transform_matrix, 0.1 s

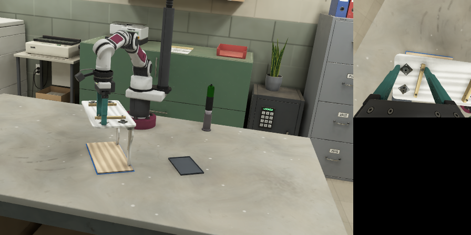R 540 6 205, 0 0 -100, -83 -55 0, 66. Camera 1778 473 669, -94 -15 -32, -19 98 9
matrix: 0.554 -0.832 0.003 0.540 -0.832 -0.554 -0.004 0.006 0.005 -0.001 -1.000 0.205; gripper: 0.066

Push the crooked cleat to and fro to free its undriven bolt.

matrix: 0.559 -0.829 -0.003 0.539 -0.829 -0.559 -0.006 0.006 0.003 0.006 -1.000 0.204; gripper: 0.062
